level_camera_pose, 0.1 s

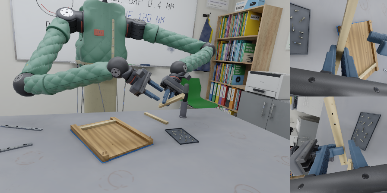R 71 165 766, 85 50 14, -31 70 -64, 39. L 115 212 807, -31 71 -63, -85 -50 -15, 12. Camera 362, 2 23 97, 100 -7 0
R518541442585550514469570436039 L529553452469571437415450485012

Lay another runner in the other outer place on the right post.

R521543443 L529553452469571437415450485000
